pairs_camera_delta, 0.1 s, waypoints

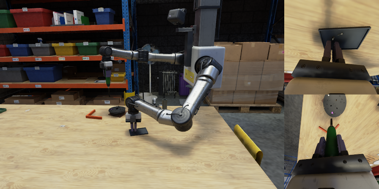R -259 -145 1336, 1 95 30, 56 24 -79, 30. L -52 217 1135, 2 99 17, 100 -1 -5, 8. Base. Camera 583, -3 -95 -31

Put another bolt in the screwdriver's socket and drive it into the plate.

R: position x=+1 y=+0 z=+0 grip=-30 | L: position x=+0 y=+0 z=+1 rotation rx=+0.3 ry=-0.1 rz=+0.2 grip=+1 | base forward=+0 left=-1 turn_left=+0.0
